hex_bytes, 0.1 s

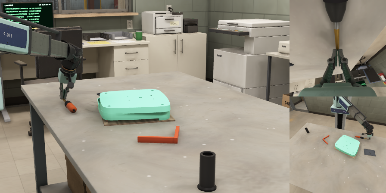R -381 443 1885, -28 90 32, -91 -14 -39, 2. Base. Camera 473, 0 23 97, 100 1 0

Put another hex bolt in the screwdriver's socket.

7F7804801803809802D5E800800800
